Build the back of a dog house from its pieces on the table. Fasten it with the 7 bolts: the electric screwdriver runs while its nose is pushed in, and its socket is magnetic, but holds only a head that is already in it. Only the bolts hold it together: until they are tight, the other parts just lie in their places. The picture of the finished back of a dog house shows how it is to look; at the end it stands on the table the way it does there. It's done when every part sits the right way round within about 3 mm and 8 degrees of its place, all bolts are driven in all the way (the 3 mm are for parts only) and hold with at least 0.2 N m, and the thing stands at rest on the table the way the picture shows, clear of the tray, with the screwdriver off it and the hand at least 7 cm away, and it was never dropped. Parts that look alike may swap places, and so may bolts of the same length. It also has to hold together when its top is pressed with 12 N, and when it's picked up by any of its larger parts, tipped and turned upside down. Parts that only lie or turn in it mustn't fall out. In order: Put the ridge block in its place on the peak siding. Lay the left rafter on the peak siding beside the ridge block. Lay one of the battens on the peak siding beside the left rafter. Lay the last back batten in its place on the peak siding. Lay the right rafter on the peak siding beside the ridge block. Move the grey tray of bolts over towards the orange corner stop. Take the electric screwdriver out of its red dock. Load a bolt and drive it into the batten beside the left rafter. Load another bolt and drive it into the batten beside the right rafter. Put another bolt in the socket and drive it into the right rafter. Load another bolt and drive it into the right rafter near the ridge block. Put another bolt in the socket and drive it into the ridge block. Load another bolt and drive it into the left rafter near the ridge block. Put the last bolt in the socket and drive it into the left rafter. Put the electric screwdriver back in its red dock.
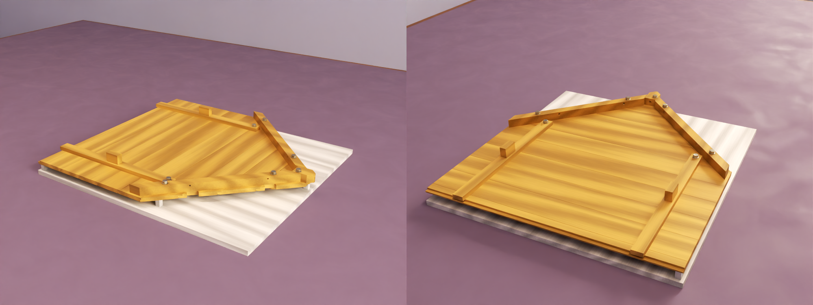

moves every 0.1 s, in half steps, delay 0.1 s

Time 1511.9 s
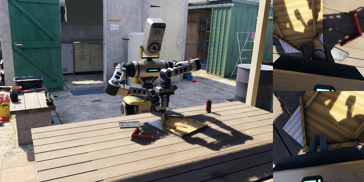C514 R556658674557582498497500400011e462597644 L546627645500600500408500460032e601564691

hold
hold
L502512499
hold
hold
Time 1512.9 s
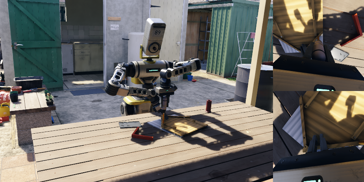C514 R556658674557582498497500400011e462597644 L546627645500600500408500460032e601565691

hold
hold
hold
hold
L500510500
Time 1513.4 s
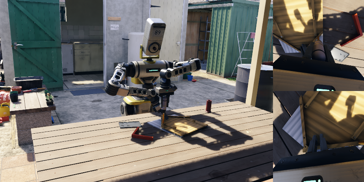C514 R556658674557582498497500400011e462597644 L546628645500600500408500460032e600565691

hold
hold
hold
hold
hold
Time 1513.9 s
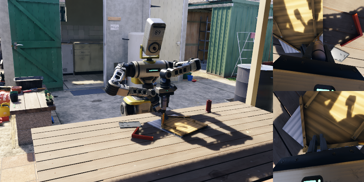C514 R556658674557582498497500400011e462597644 L546628645500600500408500460032e600565691

hold
L500510500
hold
hold
L500510500
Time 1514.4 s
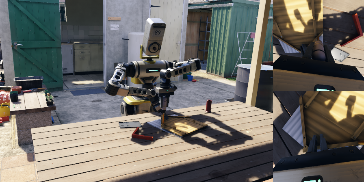C514 R556658674557582498497500400011e462597644 L546628645500600500408501460032e600565691

hold
hold
L500510500
hold
L502512499
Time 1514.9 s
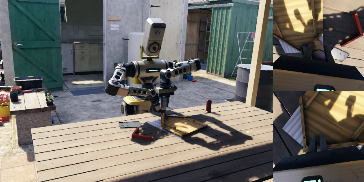C514 R556658674557582498497500400011e462597644 L546628645500600500408501460032e600565691

hold
hold
hold
hold
hold
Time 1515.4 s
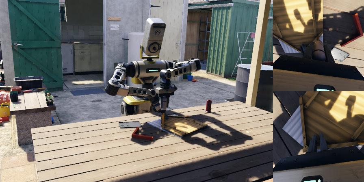C514 R556658674557582498497500400011e462597644 L546628645500600500408500460032e600565691

hold
hold
hold
hold
hold
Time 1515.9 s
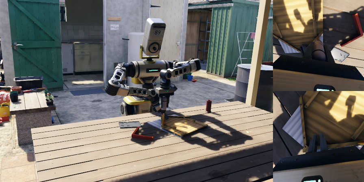C514 R556658674557582498497500400011e462597644 L546628645500600500408500460032e600565691

hold
hold
L502512499
hold
hold
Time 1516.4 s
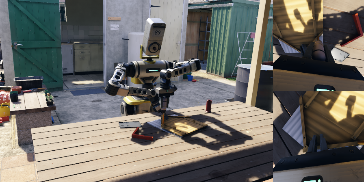C514 R556658674557582498497500400011e462597644 L546628645500600501408500460032e600565691

L501512502
hold
hold
hold
hold
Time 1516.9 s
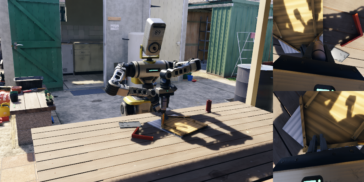C514 R556658674557582498497500400011e462597644 L546628645500600500408500460032e601565691

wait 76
L502510499
L502508499
L502502499
L503494500
L503482500
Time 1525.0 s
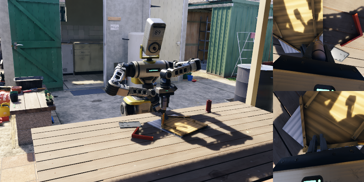C514 R556658674557582498497500400011e462597644 L546628645500600500408500460032e601565691

R502500499 L502466499
R500494500498498501500 L502450499
R499484498498496501500 L498452501
R494472499494490502500 L500458500
R485466496486480505500 L502468499
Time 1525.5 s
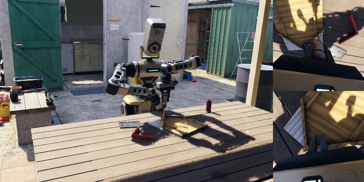C514 R556656674557582499499499400011e462595643 L546618645500600500408500460032e601560692

R471466491480468509500 L500480500
R461470486473454514500
R454474484469444515500e478426503 L500498500
R448478478467442516500 Le501500502
R443482474468440518500
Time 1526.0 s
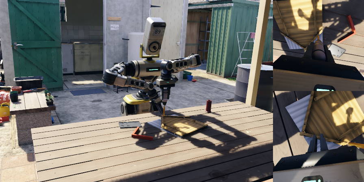C514 R546647670548588499539478411011e457579643 L546614645500600500408500460032e600557692

R438486475471438518500
R437486476473436517504
R432492477474436516500e452468526
R432496477477436516497
R432500477478434518500
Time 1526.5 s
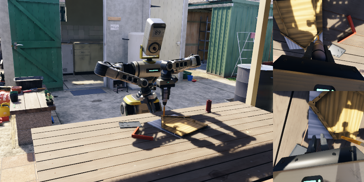C514 R528644663535594499584469457014e445568648 L546614645500600500408500460032e600558693

R431504478480434517500
R432508477482434516500e449520529
R434512476484434516500
R435518475486432518500
R437520476487432516500e467524523
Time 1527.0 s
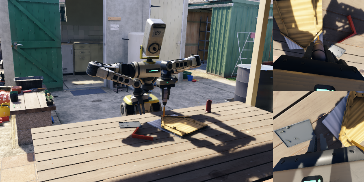C514 R510646657520598500596480520012e431570656 L546614645500600500408500460032e600559693

R438522478490432517500
R441526483493432517500
R450528484494434516500e484522512
R457530484495440513500
R466530490498452511500
